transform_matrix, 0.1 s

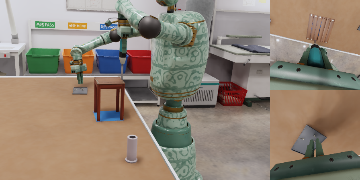R 555 -361 50, -12 12 -99, -71 -71 0, 7. L 360 165 358, 0 0 -100, 1 -100 0, 34. Base. Camera 620 1620 588, -21 -94 -28, -98 21 5
right matrix: 0.696 -0.709 -0.118 0.555 -0.698 -0.705 0.124 -0.361 -0.171 -0.004 -0.985 0.050; gripper: 0.007
left matrix: 1.000 0.015 -0.004 0.360 0.015 -1.000 0.000 0.165 -0.004 0.000 -1.000 0.358; gripper: 0.034
base: 0.000 0.000 0.000

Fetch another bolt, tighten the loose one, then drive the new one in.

right matrix: 0.696 -0.709 -0.117 0.555 -0.698 -0.705 0.124 -0.361 -0.171 -0.004 -0.985 0.050; gripper: 0.009
left matrix: 1.000 0.015 -0.006 0.360 0.015 -1.000 0.004 0.165 -0.006 -0.004 -1.000 0.359; gripper: 0.000
